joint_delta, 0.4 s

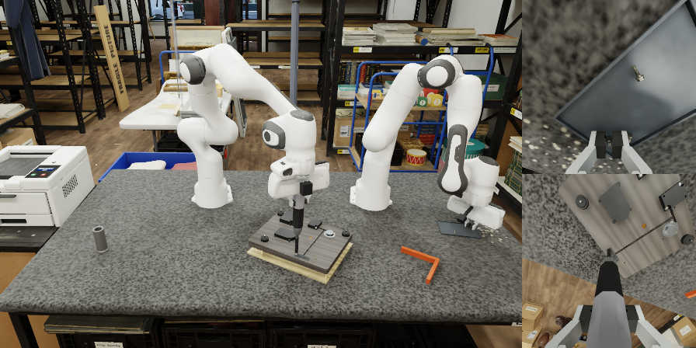R joints -5 12 45 117 -12 53 21, 520 -3 268, 3 1 -100, -42 91 0, 32. L joints -61 20 2 153 -3 7 72, 269 702 25, 0 0 -100, -79 -61 0, 6. Camera 1585 -92 879, -90 -3 -44, -3 100 0

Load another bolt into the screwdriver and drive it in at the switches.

R499498500499501502499490 L514512497500501489510498
